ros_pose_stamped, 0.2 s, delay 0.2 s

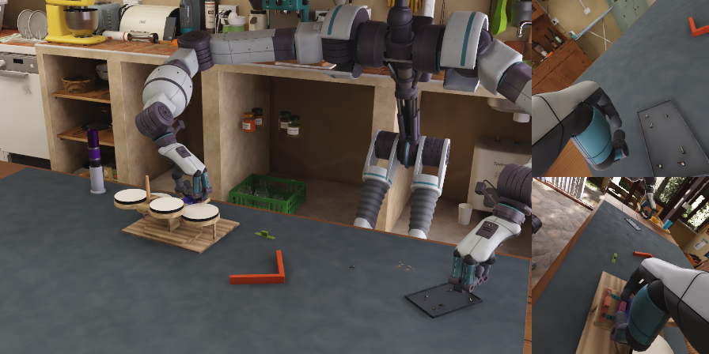R 634 -438 830, 0 0 -100, 23 97 0, 12, tips 24 35 133, 26 81 135, 9 55 93. L 781 362 830, 0 0 -100, -91 42 0, 0, tips 24 -44 134, 27 -72 136, 9 -54 93. Base. Camera 2017 472 1547, -84 -41 -37, -44 90 0
right_pose: {position: {x: 0.6340, y: -0.4378, z: 0.8296}, orientation: {x: -0.114, y: -0.993, z: -0.001, w: 0.001}}
right_gripper: {position: 0.0120}
right_thumb: {thumb_x: 0.0239, thumb_y: 0.0354, thumb_z: 0.1332}
right_index: {index_x: 0.0259, index_y: 0.0810, index_z: 0.1352}
right_middle: {middle_x: 0.0089, middle_y: 0.0546, middle_z: 0.0929}
left_pose: {position: {x: 0.7809, y: 0.3619, z: 0.8302}, orientation: {x: 0.536, y: -0.844, z: 0.001, w: 0.000}}
left_gripper: {position: 0.0000}
left_thumb: {thumb_x: 0.0245, thumb_y: -0.0442, thumb_z: 0.1338}
left_index: {index_x: 0.0269, index_y: -0.0722, index_z: 0.1357}
left_middle: {middle_x: 0.0086, middle_y: -0.0543, middle_z: 0.0926}
base: {forward: 0.0000, left: 0.0000, turn_left: 0.000}

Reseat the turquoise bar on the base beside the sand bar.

right_pose: {position: {x: 0.6350, y: -0.4379, z: 0.8305}, orientation: {x: -0.114, y: -0.994, z: 0.000, w: 0.001}}
right_gripper: {position: 0.0076}
right_thumb: {thumb_x: 0.0239, thumb_y: 0.0378, thumb_z: 0.1322}
right_index: {index_x: 0.0260, index_y: 0.0786, index_z: 0.1341}
right_middle: {middle_x: 0.0089, middle_y: 0.0541, middle_z: 0.0894}
left_pose: {position: {x: 0.7808, y: 0.3621, z: 0.8302}, orientation: {x: 0.536, y: -0.844, z: 0.001, w: 0.000}}
left_thumb: {thumb_x: 0.0244, thumb_y: -0.0443, thumb_z: 0.1338}
left_index: {index_x: 0.0268, index_y: -0.0722, index_z: 0.1357}
left_middle: {middle_x: 0.0085, middle_y: -0.0544, middle_z: 0.0926}
base: {forward: -0.0002, left: 0.0000, turn_left: 0.000}
